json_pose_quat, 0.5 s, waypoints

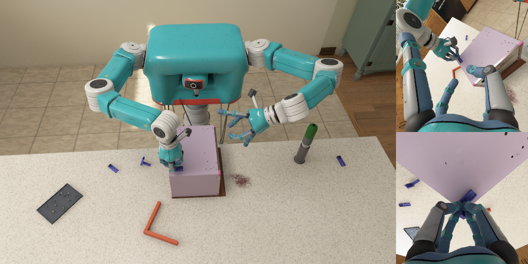R 535 -96 190, 1 3 -100, 100 -1 1, 4, tips 0 -8 122, 4 0 123, 0 10 122, -7 0 122. L 498 104 332, -9 -84 -54, -99 10 0, 26, tips 0 20 123, 93 0 111, 0 -19 123, -91 0 113. Base. Camera 1151 -21 1088, -65 2 -76, 3 100 -1
{"right": {"position": [0.535, -0.096, 0.190], "rotation": [0.008, -0.711, -0.703, -0.015], "gripper": 0.004, "thumb": [0.000, -0.008, 0.122], "index": [0.004, 0.000, 0.123], "middle": [0.000, 0.010, 0.122], "ring": [-0.007, 0.000, 0.122]}, "left": {"position": [0.498, 0.104, 0.332], "rotation": [0.358, 0.587, -0.650, 0.323], "gripper": 0.026, "thumb": [0.000, 0.020, 0.123], "index": [0.093, 0.000, 0.111], "middle": [0.000, -0.019, 0.123], "ring": [-0.091, 0.000, 0.113]}, "base": [0.000, 0.000, 0.000]}

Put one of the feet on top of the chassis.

{"right": {"position": [0.535, -0.095, 0.190], "rotation": [0.010, -0.711, -0.703, -0.012], "gripper": 0.000, "thumb": [0.001, 0.008, 0.112], "index": [-0.018, -0.004, 0.107], "middle": [0.002, -0.006, 0.112], "ring": [0.012, -0.004, 0.109]}, "left": {"rotation": [0.357, 0.588, -0.650, 0.321], "index": [0.095, 0.000, 0.109], "middle": [0.000, -0.020, 0.123], "ring": [-0.096, 0.000, 0.109]}, "base": [0.000, 0.000, 0.001]}
